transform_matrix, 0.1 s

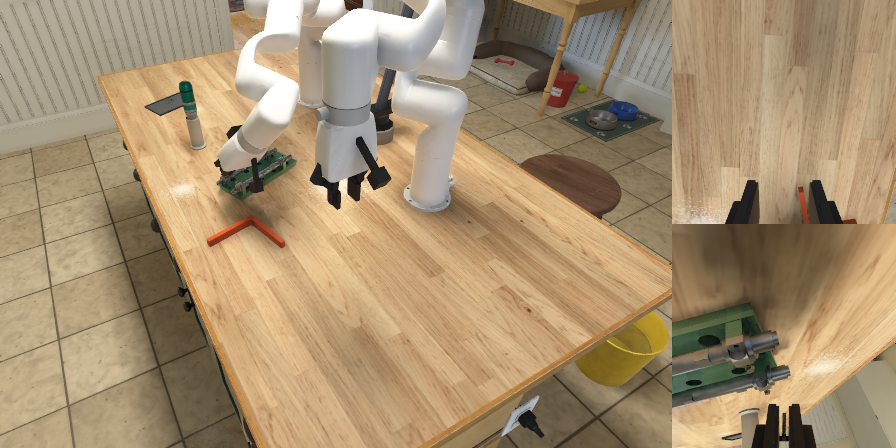R 512 72 98, 29 -59 -75, 96 21 20, 6. L 423 500 269, 0 0 -100, 100 7 0, 34. Camera 769 1074 771, -38 -65 -66, -87 50 0
right matrix: -0.044 0.956 0.291 0.512 0.780 0.215 -0.588 0.072 -0.624 0.202 -0.755 0.098; gripper: 0.006
left matrix: -0.073 0.997 0.004 0.423 0.997 0.073 -0.003 0.500 -0.003 0.004 -1.000 0.269; gripper: 0.034

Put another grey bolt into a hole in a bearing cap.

right matrix: -0.184 0.925 0.333 0.499 0.738 0.353 -0.574 0.085 -0.649 0.140 -0.748 0.096; gripper: 0.005
left matrix: -0.073 0.997 0.004 0.423 0.997 0.073 -0.003 0.501 -0.003 0.004 -1.000 0.269
